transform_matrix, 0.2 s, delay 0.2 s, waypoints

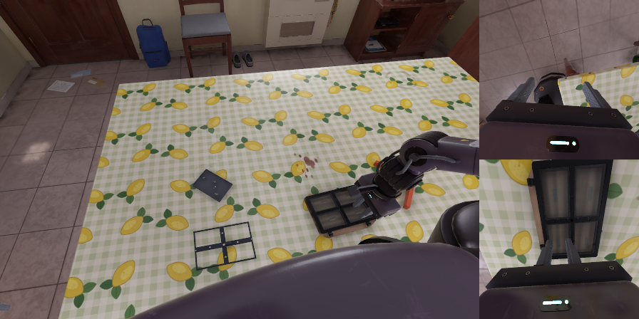R 252 -462 42, 0 1 -100, 100 -8 0, 26. L 263 458 132, 0 0 -100, 86 -51 1, 98. Base. Head -20 55. Camera 120 -25 696, 54 -20 -82, -34 -94 0
right matrix: 0.076 0.997 0.001 0.252 0.997 -0.076 0.006 -0.462 0.006 0.000 -1.000 0.042; gripper: 0.026
left matrix: 0.506 0.862 0.005 0.263 0.862 -0.506 -0.003 0.458 0.000 0.006 -1.000 0.132; gripper: 0.098
base: 0.000 0.000 0.000
head: -0.351 0.960

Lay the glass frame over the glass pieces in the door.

right matrix: -0.310 0.951 -0.001 0.259 0.951 0.310 0.007 -0.412 0.007 0.001 -1.000 0.069
head: -0.338 0.960
